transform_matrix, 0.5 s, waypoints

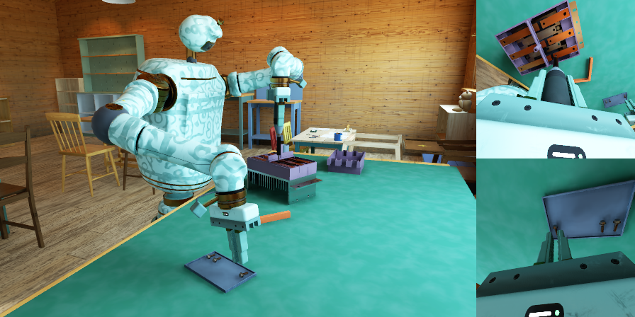R 506 -502 50, 16 -6 -99, -94 31 -17, 9. L 423 26 283, -1 -1 -100, 50 -87 0, 37. Base. Camera 800 -1144 445, -41 88 -23, 91 41 -1
right matrix: -0.314 -0.935 0.163 0.506 -0.950 0.309 -0.055 -0.502 0.001 -0.172 -0.985 0.050; gripper: 0.009
left matrix: 0.867 0.499 -0.009 0.423 0.499 -0.867 -0.008 0.026 -0.011 0.002 -1.000 0.283; gripper: 0.037
base: 0.000 0.000 0.000

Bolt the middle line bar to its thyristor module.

right matrix: -0.312 -0.936 0.165 0.509 -0.950 0.306 -0.056 -0.499 0.002 -0.174 -0.985 0.043; gripper: 0.010
left matrix: 0.866 0.499 -0.008 0.423 0.499 -0.866 -0.007 0.027 -0.011 0.003 -1.000 0.280; gripper: 0.027
